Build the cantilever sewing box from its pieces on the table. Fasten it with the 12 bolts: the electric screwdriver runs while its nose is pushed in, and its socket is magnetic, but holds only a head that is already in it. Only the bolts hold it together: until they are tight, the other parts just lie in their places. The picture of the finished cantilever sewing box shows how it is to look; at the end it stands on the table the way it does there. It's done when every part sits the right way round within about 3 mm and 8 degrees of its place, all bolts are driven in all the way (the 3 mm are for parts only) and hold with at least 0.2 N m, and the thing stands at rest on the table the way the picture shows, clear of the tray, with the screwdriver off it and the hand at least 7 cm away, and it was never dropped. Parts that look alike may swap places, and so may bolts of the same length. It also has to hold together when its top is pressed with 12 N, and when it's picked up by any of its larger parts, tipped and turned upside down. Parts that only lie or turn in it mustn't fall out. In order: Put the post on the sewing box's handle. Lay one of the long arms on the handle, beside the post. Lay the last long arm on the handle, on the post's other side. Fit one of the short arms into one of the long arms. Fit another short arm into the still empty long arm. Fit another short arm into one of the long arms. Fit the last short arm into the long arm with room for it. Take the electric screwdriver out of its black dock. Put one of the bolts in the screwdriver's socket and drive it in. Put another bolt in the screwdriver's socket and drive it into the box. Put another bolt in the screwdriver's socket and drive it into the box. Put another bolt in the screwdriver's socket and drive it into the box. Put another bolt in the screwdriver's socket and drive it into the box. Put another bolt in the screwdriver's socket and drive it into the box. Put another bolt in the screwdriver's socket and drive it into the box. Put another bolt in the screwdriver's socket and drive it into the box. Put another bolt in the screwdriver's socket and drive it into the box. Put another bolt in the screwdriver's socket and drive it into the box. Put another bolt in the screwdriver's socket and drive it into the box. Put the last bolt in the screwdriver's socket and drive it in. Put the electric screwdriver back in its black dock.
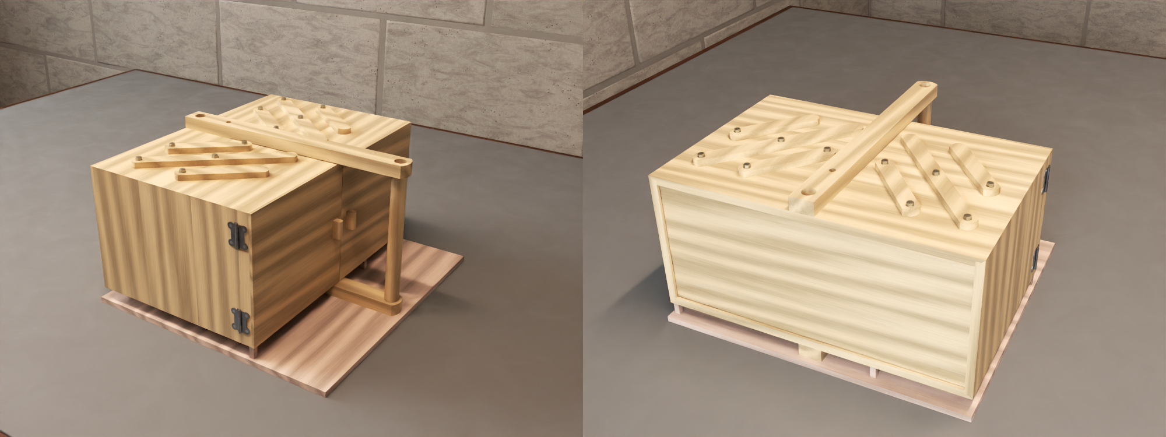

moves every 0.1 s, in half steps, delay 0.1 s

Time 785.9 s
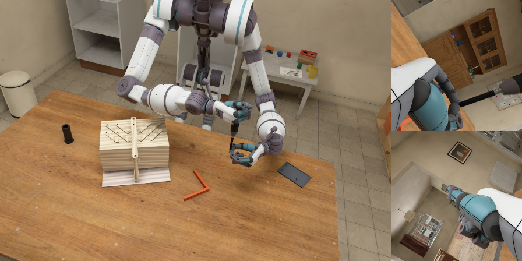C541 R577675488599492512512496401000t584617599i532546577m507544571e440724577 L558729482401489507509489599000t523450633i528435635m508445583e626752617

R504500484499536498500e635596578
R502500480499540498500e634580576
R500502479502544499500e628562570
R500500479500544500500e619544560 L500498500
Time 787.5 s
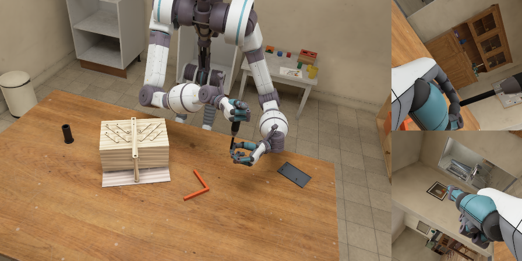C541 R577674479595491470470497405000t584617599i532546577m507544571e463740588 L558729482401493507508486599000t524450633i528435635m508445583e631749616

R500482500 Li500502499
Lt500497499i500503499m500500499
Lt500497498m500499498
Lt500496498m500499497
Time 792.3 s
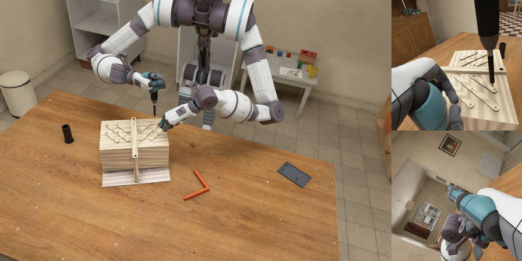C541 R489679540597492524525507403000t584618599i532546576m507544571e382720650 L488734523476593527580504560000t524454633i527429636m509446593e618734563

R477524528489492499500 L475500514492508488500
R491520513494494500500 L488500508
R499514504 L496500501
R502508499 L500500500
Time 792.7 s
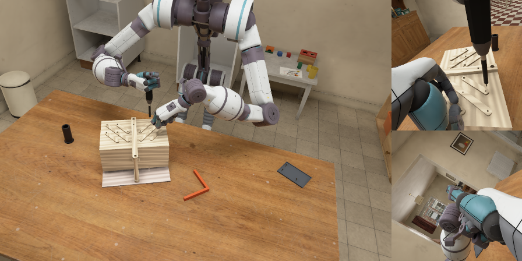C541 R483684547595493530530498405000t584618599i532546576m507544571e385725658 L482735526486597522584500555000t524454633i527429636m509446593e611733557

hold
hold
hold
hold
hold
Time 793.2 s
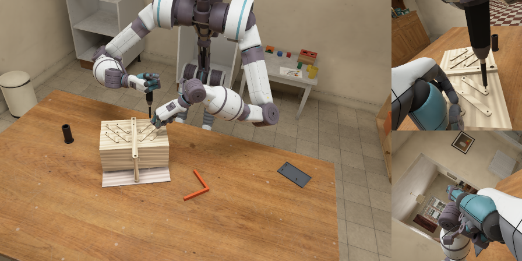C541 R483685547595493531531498405000t584618599i532546576m507544571e386725658 L482735526486597522584500555000t524454633i527429636m509446593e610734557

hold
R500500500498500501500
hold
hold
hold
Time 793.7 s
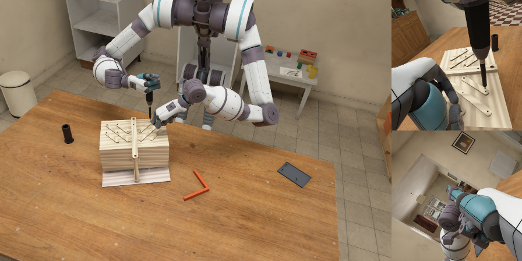C541 R483686547595493531531497405000t584618599i532546576m507544571e386726658 L482735526486596522584500555000t524454633i527429636m509446593e611734557

R500498500
hold
hold
R500502500
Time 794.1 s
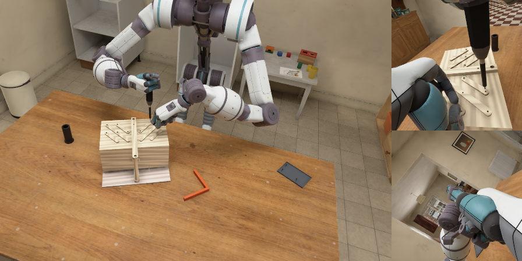C541 R483685547595493531531497405000t584618599i532546576m507544571e386726658 L482735526486596522584500555000t524454633i527429636m509446593e611734557

R499508498
R499512498
R498514499
R499514498
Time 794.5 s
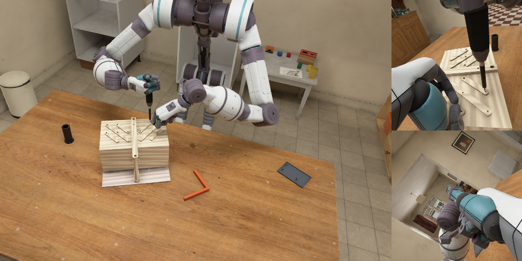C541 R483687546595493531531498405000t584618599i532546576m507544571e387727658 L482735526486596522584500555000t524454633i527429636m509446593e611734557

R499512498
R500508500
R500504500
R500504500
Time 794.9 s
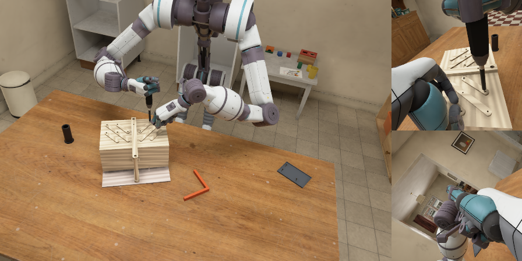C541 R483689546595493531531497405000t584618599i532546576m507544571e388728658 L482735526486597522584500555000t524454633i527429636m509446593e611734557

hold
hold
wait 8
R499498498
R498496501
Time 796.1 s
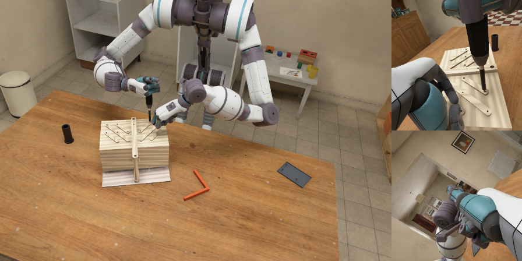C541 R483690546595494531531497405000t584618599i532546576m507544571e388727658 L482735526486596522584500555000t524454633i527429636m509446593e611734557

R497496503
R499498504
R501502502
R500504500
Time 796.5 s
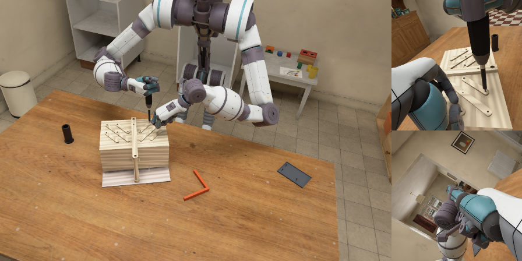C541 R482689547595493531531497405000t584618599i532546576m507544571e388727659 L482735526486596522584500555000t524454633i527429636m509446593e611734557

R500504500
hold
hold
hold
hold
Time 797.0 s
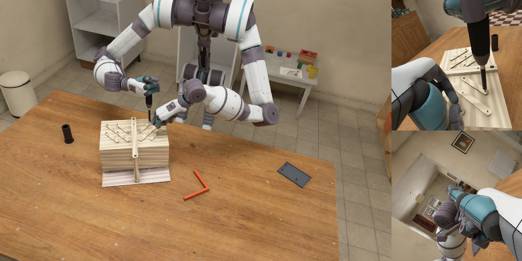C541 R482690547595494531531497405000t584618599i532546576m507544571e388727659 L482735526486596522584500555000t524454633i527429636m509446593e611734557

hold
hold
hold
hold
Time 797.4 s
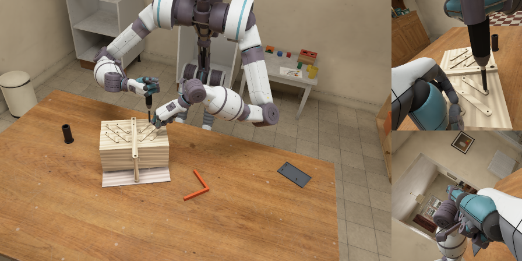C541 R482690547595493531531498405000t584618599i532546576m507544571e388728659 L482735526486596522584500555000t524454633i527429636m509446593e611734557

hold
R500496500
R498494501
hold
hold
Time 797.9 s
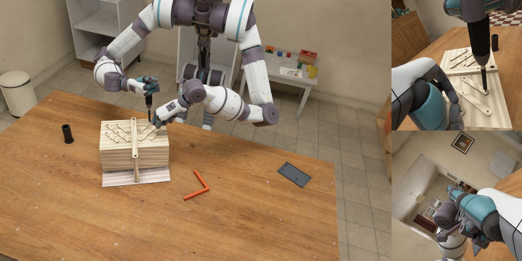C541 R482689547595493531531498405000t584618599i532546576m507544571e388727659 L482735526486596522584500555000t524454633i527429636m509446593e611734557

R500500500
R500502500
hold
R500502500
hold
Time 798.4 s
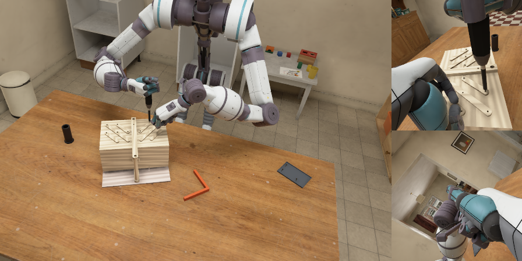C541 R482690547595493531531497405000t584618599i532546576m507544571e388728659 L482735526486596522584500555000t524454633i527429636m509446593e611734557

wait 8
R500502500
R500504500
R500506500
R500506500
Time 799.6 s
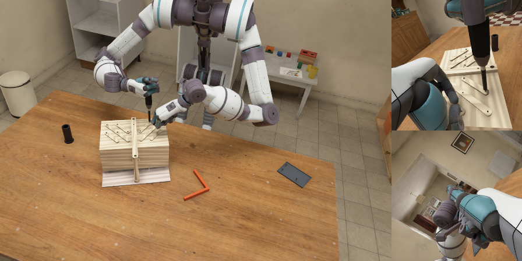C541 R482691546595493531531498405000t584618599i532546576m507544571e388728659 L482735526486596522584500555000t524454633i527429636m509446593e611734557

R500506500
R500506500
hold
hold
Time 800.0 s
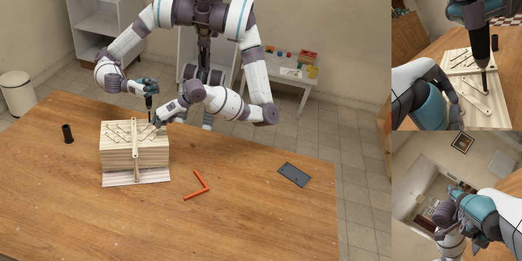C541 R482692547595493531531497405000t584618599i532546576m507544571e389728659 L482734526486597522584500555000t524454633i527429636m509446593e611734557

hold
hold
Re526526504
R500504500
R500506500
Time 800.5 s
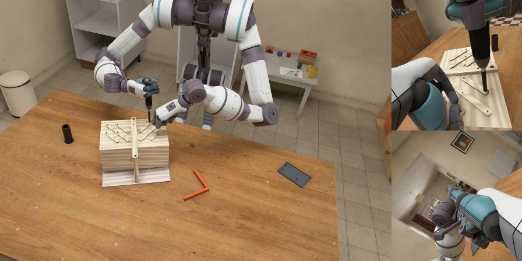C541 R482692547595494531531497405000t584618599i532546576m507544571e390729659 L482735526486597522584500555000t524454633i527429636m509446593e611733557

hold
L502502499
R499506498 L511504496498496499500
L527506494497490497500
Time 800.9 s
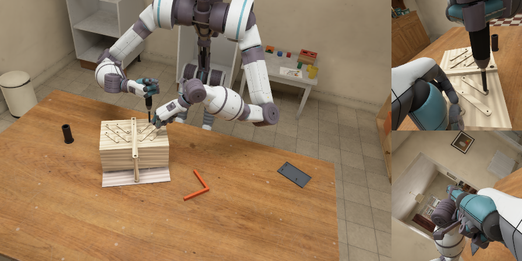C541 R482692547595494531531497405000t584618599i532546576m507544571e392731660 L483735526486597522584500555000t524454633i527429636m509446593e611733557

R500504500 L547510490494484494500
L563514487491478490500
R500504500 L579522484488472487500
L588524481487466485500
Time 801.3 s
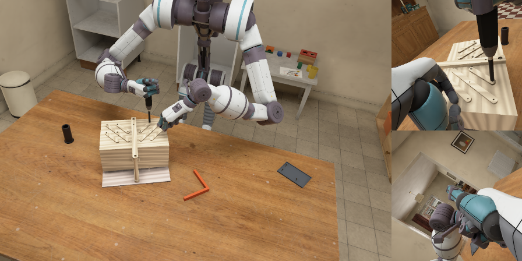C541 R482692547595494531531497405000t584618599i532546576m507544571e392731660 L492737524488598517577499563000t524454633i527429636m509446593e618733561

L595524481487464485500
R499504498 L595522483487468485500
L597524483488478487500
R499506498 L599524480491490490500
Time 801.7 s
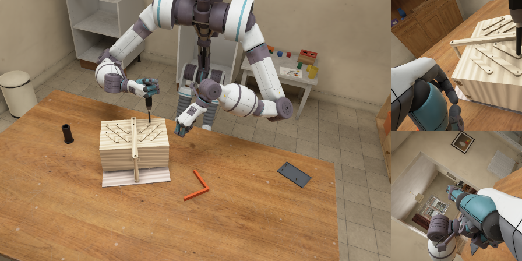C541 R482693547595494531531497405000t584618599i532546576m507544571e392731660 L511742520494600506560499580000t524454633i527429636m509446593e632731569

L601524475496506493500
L601526475499522496500
L601526475500532500500
L602524477502538501500
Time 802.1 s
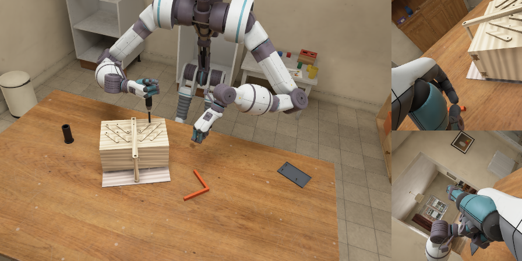C541 R482693547595494531531497405000t584618599i532546576m507544571e392731660 L532747515499600501562499578000t524454633i527429636m509446593e652720577

L602522477502542501500
R498506499 L600522478504542501500
L600524478505540503500
L599526476505540503500
